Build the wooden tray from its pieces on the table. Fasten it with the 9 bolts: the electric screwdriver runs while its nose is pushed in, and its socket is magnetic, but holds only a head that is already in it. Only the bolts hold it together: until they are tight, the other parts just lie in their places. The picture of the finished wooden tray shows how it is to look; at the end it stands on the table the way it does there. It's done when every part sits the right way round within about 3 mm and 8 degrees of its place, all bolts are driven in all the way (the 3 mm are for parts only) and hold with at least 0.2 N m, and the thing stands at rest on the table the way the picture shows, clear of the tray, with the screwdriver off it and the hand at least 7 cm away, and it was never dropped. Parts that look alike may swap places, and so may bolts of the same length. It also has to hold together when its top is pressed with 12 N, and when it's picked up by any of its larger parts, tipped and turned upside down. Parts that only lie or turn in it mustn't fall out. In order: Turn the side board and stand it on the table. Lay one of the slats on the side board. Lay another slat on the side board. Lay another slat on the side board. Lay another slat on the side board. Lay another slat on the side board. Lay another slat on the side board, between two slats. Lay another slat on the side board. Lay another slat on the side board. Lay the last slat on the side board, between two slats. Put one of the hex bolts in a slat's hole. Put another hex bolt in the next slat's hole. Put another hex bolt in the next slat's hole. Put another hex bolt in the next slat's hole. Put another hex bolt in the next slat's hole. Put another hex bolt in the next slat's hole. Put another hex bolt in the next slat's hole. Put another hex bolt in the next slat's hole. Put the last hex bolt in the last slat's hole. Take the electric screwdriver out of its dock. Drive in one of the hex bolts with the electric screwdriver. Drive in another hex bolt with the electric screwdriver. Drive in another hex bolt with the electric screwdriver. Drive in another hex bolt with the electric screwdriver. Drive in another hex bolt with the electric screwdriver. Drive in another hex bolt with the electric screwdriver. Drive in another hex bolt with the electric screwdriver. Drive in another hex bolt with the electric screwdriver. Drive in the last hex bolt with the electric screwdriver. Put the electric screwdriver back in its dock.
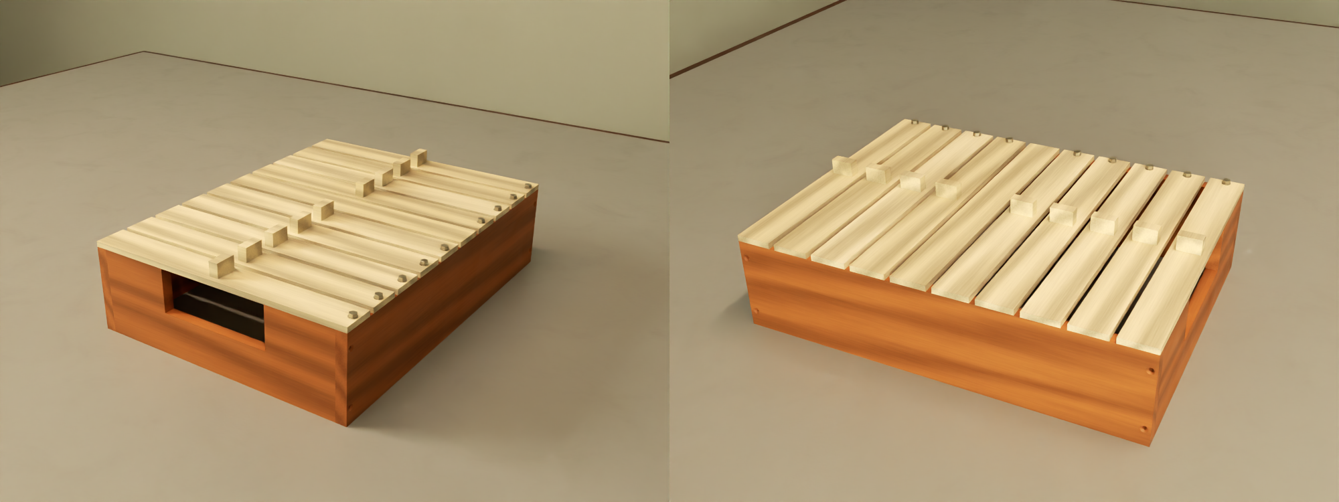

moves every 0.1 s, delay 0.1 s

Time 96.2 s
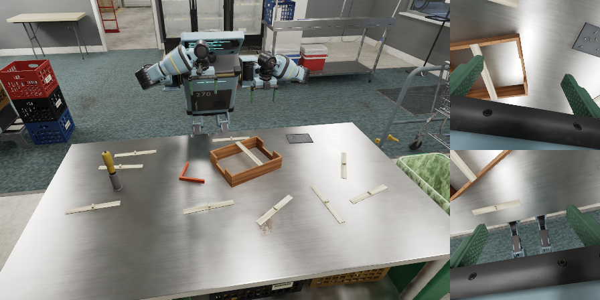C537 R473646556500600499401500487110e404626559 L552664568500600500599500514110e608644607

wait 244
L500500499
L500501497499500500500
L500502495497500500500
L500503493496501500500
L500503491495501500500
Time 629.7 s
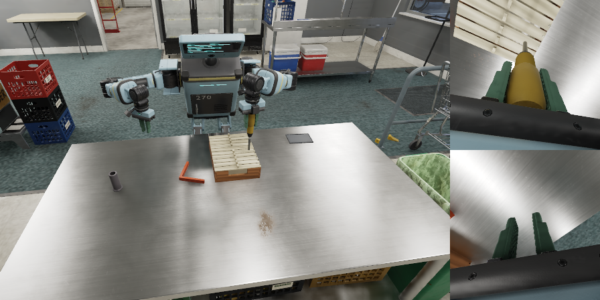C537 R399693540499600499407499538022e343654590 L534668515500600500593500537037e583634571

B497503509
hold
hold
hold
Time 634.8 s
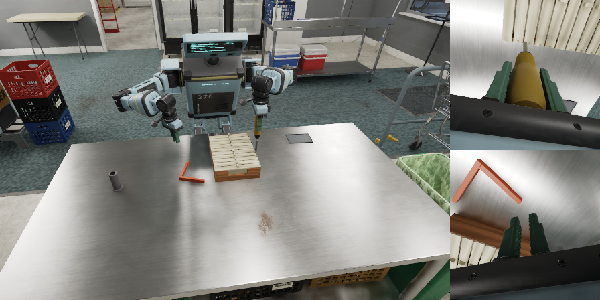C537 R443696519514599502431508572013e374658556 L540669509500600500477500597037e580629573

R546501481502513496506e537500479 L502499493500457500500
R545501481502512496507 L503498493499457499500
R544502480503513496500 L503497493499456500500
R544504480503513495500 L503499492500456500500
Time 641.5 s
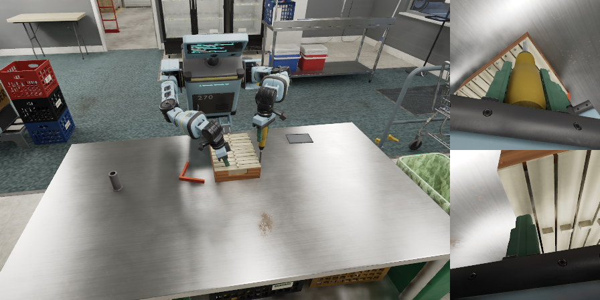C537 R503712492533594504485501599000e431665545 L543677498500600499433500425037e572630569

R500508499
R500506500
R500504500
hold
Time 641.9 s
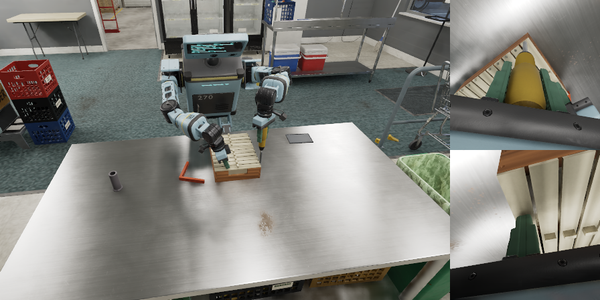C537 R503715492533594504485501599000e431665545 L543677498500600499433500425037e573630569

hold
hold
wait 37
L499502499
L498505499
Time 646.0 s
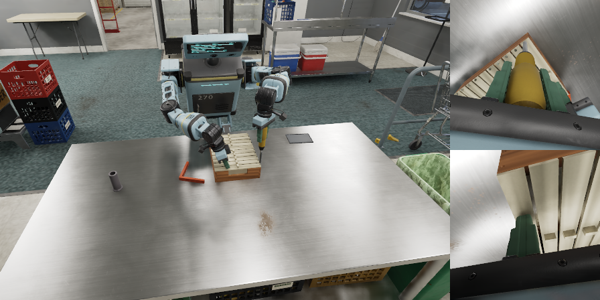C537 R503715492533594504485501599000e432665545 L543677498500600499433500425037e572630569

L499506500
L500506500
L500507499
R500505500500500500500 L500507499
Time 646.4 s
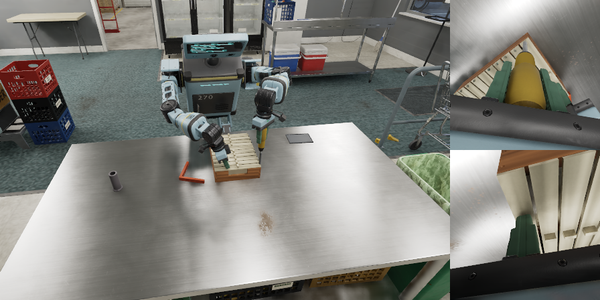C537 R503715492533594504486501599000e432665545 L543679498500600499433500425037e573631569

L500506499
L500507499
hold
L500506499
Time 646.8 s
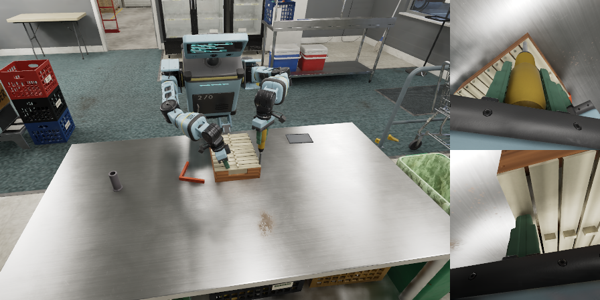C537 R503715492533594504486501599000e431666545 L543680498500600499433500425037e573631569

L500507499
hold
L500508499
hold
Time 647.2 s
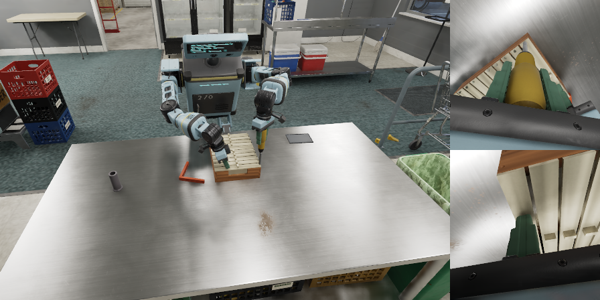C537 R503715492533594504486501599000e431666545 L543681498500600499433500425037e573631569

hold
L501508499
hold
L500509499
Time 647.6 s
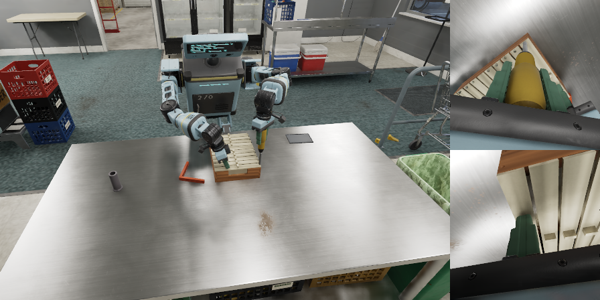C537 R503715492533594504486501599000e431666545 L543681498500600499433500425037e573631569

hold
hold
hold
R500505500
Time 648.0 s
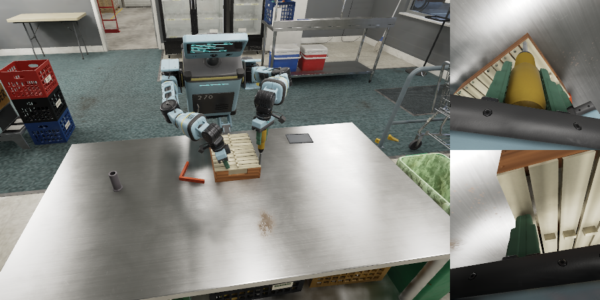C537 R503715492533594504486501599000e431666545 L543681498501600499433500425037e573631569

hold
hold
hold
hold
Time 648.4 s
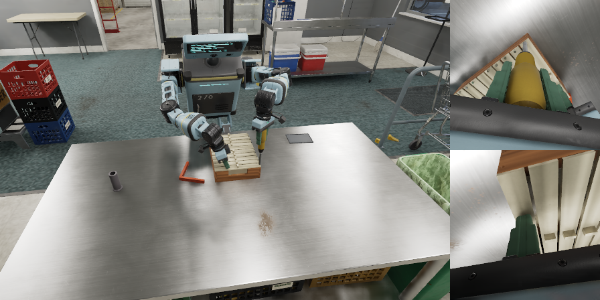C537 R503715492533594504485501599000e431666545 L543681498501600499433500425037e573631569

hold
L500508499
hold
L501509499
